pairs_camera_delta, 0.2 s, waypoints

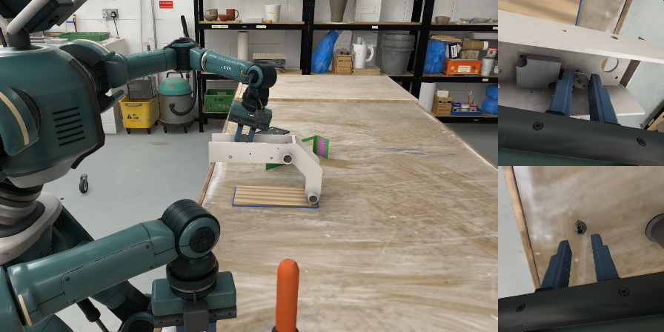R -75 272 620, 0 92 39, 98 -7 16, 26. L -22 -55 1185, -27 85 46, -96 -26 -8, 19. Base. Camera 560, 0 -92 -39

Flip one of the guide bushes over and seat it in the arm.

R: position x=+0 y=+0 z=+0 | L: position x=+2 y=+2 z=+0 grip=-19 | base forward=+0 left=+0 turn_left=+0.0
